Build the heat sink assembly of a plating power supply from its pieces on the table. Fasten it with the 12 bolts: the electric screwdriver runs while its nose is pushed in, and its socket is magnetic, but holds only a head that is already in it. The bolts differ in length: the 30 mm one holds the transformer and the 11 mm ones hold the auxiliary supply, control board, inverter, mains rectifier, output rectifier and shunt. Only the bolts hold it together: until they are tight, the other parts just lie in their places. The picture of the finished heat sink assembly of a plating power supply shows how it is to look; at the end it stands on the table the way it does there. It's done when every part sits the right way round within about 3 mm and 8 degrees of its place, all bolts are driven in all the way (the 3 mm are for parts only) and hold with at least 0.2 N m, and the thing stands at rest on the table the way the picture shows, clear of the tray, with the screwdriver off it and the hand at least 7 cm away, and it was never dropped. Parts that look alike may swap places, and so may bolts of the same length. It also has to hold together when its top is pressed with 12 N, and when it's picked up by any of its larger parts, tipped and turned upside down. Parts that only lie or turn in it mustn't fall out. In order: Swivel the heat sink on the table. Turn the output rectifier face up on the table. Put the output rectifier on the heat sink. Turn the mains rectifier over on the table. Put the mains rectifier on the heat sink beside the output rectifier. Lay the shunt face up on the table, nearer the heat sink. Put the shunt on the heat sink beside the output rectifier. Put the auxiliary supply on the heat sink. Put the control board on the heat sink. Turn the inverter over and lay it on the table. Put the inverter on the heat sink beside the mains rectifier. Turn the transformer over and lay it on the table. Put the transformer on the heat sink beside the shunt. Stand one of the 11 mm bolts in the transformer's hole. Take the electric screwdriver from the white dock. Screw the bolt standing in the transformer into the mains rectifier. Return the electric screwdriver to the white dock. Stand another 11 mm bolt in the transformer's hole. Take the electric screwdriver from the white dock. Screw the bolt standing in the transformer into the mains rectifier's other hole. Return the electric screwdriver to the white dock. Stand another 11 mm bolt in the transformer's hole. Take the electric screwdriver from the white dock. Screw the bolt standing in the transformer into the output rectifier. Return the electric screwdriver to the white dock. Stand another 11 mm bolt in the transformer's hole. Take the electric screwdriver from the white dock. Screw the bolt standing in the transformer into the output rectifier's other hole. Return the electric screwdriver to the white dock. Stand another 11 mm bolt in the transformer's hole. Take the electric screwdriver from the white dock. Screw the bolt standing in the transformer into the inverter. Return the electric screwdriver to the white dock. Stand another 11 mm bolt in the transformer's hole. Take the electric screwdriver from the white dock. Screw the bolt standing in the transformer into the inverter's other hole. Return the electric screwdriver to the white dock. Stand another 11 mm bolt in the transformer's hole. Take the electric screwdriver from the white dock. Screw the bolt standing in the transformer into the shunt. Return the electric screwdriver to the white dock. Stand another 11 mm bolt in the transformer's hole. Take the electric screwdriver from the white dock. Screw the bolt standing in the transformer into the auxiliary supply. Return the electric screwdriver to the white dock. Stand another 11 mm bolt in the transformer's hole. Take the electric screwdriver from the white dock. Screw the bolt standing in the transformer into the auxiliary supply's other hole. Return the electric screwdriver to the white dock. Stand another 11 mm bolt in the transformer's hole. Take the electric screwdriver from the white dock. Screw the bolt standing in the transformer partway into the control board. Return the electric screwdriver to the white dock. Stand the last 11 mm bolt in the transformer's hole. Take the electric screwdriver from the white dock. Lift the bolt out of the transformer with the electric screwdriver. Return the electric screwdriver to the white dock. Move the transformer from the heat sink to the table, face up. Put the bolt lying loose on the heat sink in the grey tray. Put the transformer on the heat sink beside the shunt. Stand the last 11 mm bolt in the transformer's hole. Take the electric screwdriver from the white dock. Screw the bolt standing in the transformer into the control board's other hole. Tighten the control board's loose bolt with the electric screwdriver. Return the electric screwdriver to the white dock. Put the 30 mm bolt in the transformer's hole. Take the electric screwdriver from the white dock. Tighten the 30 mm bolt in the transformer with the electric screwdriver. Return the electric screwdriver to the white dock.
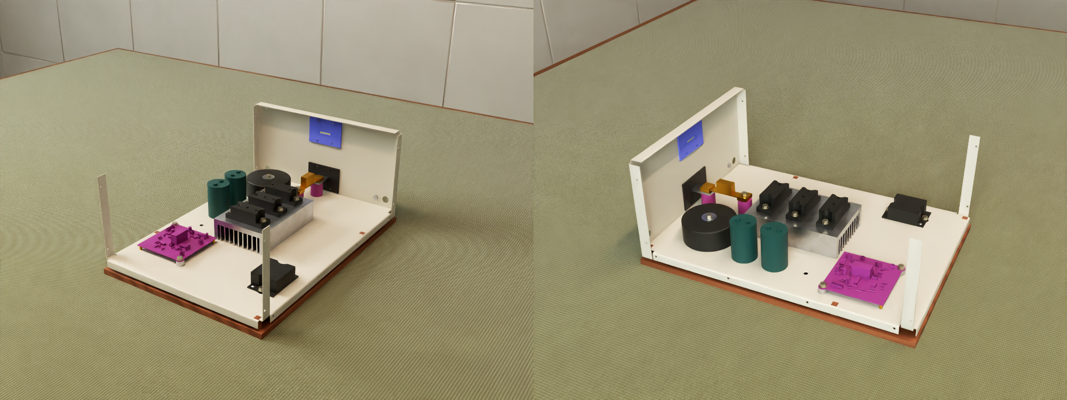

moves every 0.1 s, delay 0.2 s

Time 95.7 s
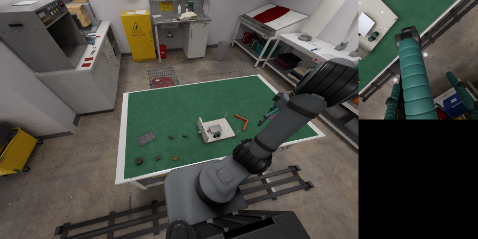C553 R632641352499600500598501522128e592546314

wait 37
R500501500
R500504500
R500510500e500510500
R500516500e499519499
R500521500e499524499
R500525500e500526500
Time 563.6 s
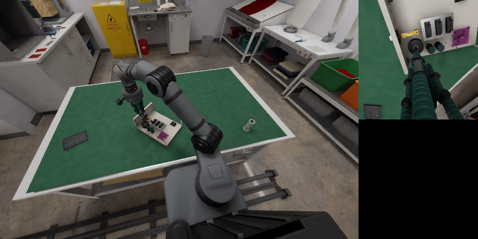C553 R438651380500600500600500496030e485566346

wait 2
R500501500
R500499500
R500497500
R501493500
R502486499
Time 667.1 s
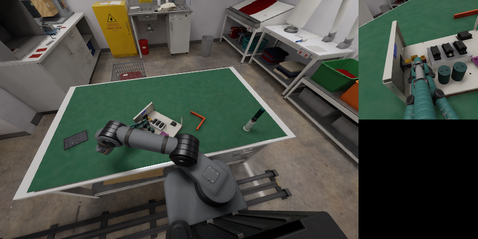C553 R439676380550533580582453468008e437605314

hold
hold
R500501500
hold
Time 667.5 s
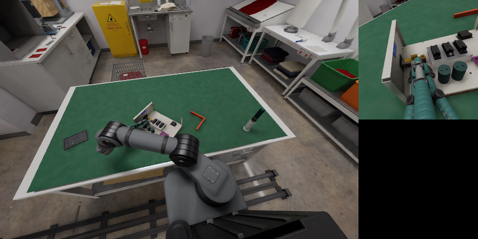C553 R439677380550533580582453468008e437606314

R500500500
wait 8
R500499500
R500498500
R499498499
R499499498
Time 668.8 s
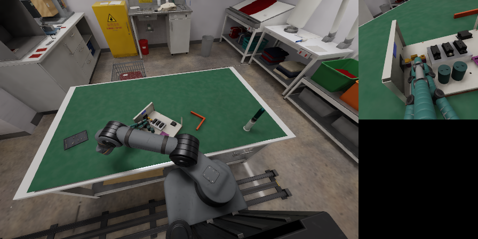C553 R439676380550533580582453468008e437606313

hold
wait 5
R500501500
hold
R500501500
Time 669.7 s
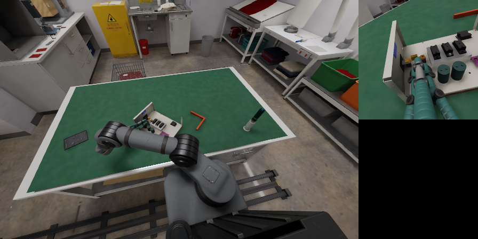C553 R439676380550533580582453468008e437605313

R500501500
R500501500
R500501500
R500501500
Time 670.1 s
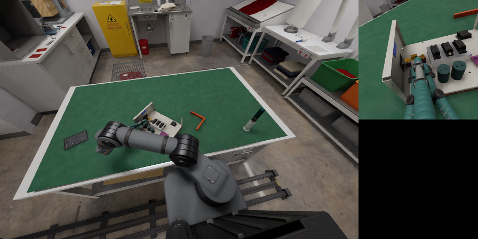C553 R439677380550533580582453468008e437606313

R500501500
R500501500
R500501500
R499501500
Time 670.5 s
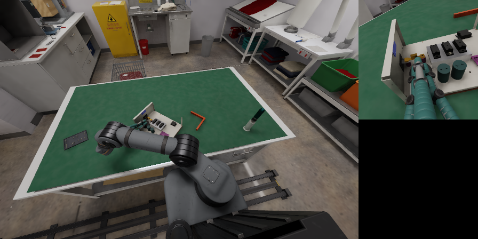C553 R439677380550533580582453468008e437606313

hold
hold
hold
hold
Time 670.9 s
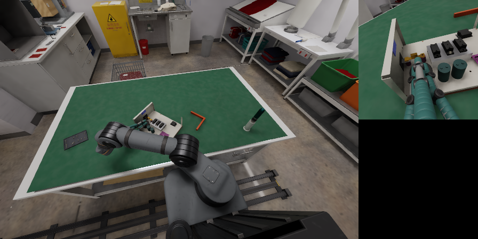C553 R438677379550533580582453468008e436607313

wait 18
R500500500500500499506
hold
R500501500500500500500
hold
R501500500
hold
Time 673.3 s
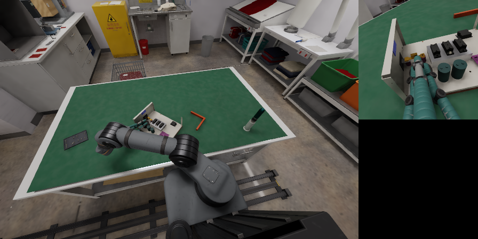C553 R439678379550532580582453468014e436607313

R500499500
hold
R499498499
R499496498
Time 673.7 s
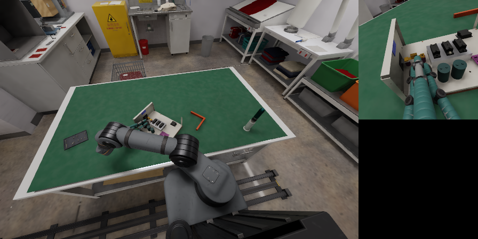C553 R439677379550532580582453468014e436607313

R499492497500500500506
R499487496
R501480495499500501540
R506472496497500502540
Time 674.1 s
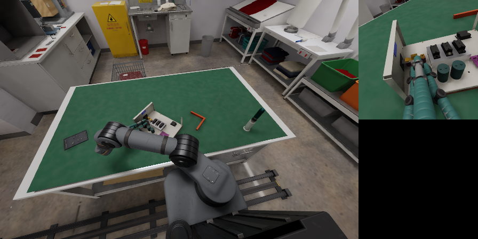C553 R438675379550533580582453468017e436605312

R513465497495501503536
R521461499493501504500
R525459500491500505500
R528458500491501506500
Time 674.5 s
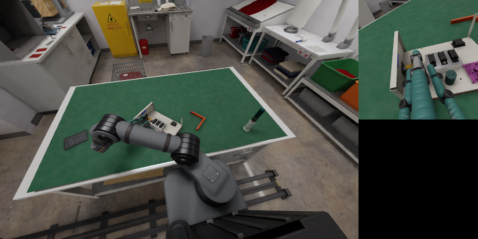C553 R441664377549538579583454470045e441590312

R529458500491502506500
R528458500490501505500
R529459500490501505500
R530461499490501506500
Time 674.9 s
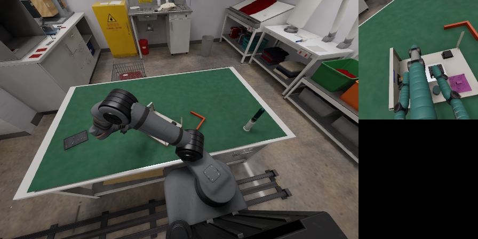C553 R452646377544552573588458476062e459564315

R533466499489501506500
R539476499487501507500
R545486499485501508500
R549495500483501509500
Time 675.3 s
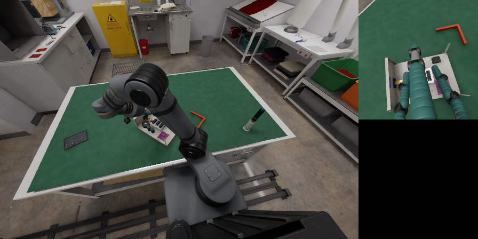C553 R464631376539566565591463483062e485547316

R551500500482501510500
R551502499482501511500
R550501498482501511500
R550500498482501510500
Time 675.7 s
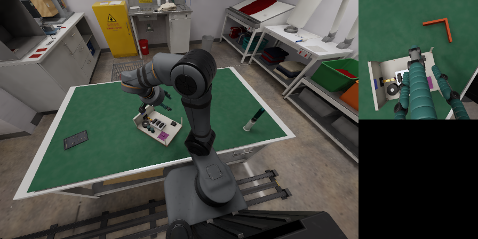C553 R486626376527586544596474491062e514540317

R550500498484500510500
R551501498487500508500
R552501499490500506500
R551500499493500504500
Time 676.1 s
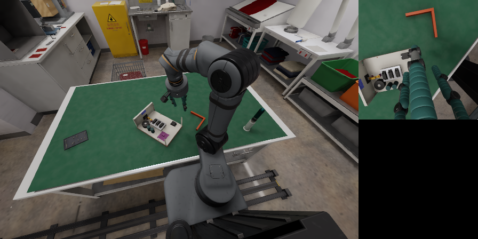C553 R508626375512597520599489495062e535539315

R551500500495500502500
R551500500495500502500
R552501500496500502500
R552501500496500502500
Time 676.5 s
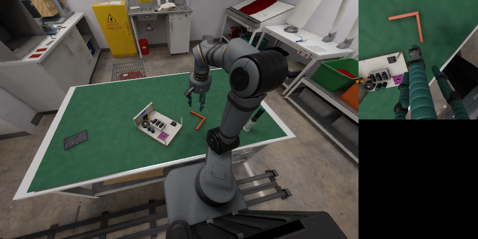C553 R531626375504600508600496496062e546539314

R552500500496500501500
R551500500497500501500
R551500500
R552500500499501500500
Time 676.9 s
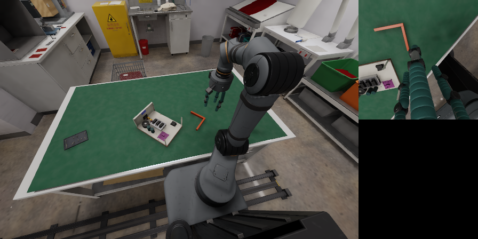C553 R553626375500600502600500497062e555539316

R553500500
R553500501
R553500501
R553501500
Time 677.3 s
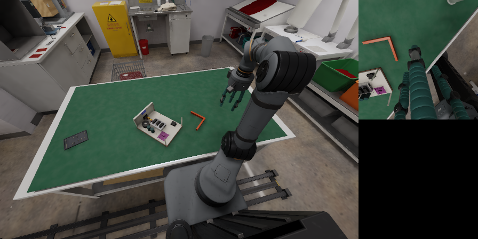C553 R576626375498600500600502496062e565541319

R552501500
R552500500
R551500501
R550501501
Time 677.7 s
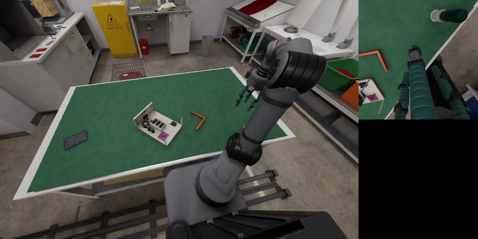C553 R597626375498600500600502496062e576543323

R548503500
R540507500
R529510501
R517510501
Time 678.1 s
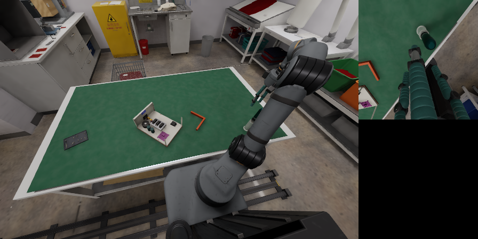C553 R621627376498600500600502496062e588549328

R508508501
R502504500
hold
hold
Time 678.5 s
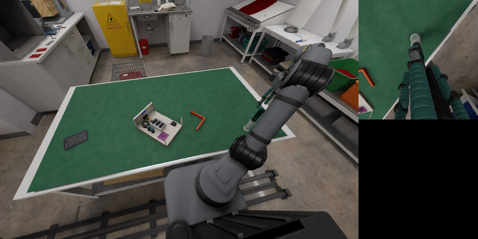C553 R630631376499600500600501496062e594553330

hold
hold
hold
R500500500500500500494
R500503500
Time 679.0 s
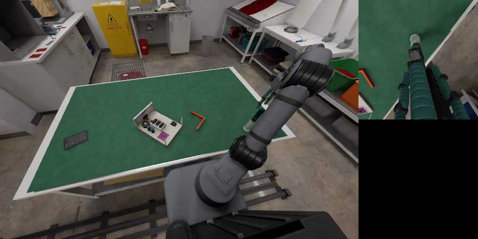C553 R630631376499600501600501496062e594552330

R500507500
R500514499
R500522499
R500529499
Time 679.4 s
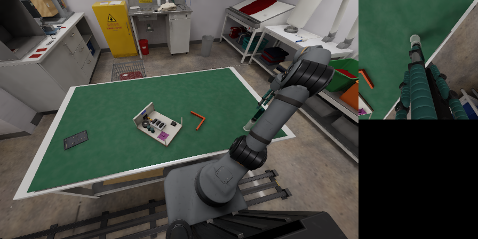C553 R630633376499600501600501496056e594552330

R500535500500499499500
R500536500e507507503
R500533500
R501527499
